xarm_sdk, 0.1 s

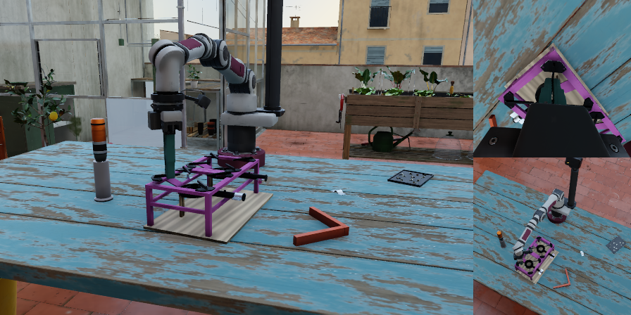R 567 -17 122, 0 -1 -100, -79 -62 1, 2. Camera 1343 339 364, -94 -25 -24, -26 97 1
arm.set_servo_cartesian([567.3, -17.3, 122.3, 179.5, -0.3, -52.0])
arm.set_gripper_position(23)

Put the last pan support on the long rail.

arm.set_servo_cartesian([568.4, -17.3, 115.1, 179.5, -0.4, -52.1])
arm.set_gripper_position(3)
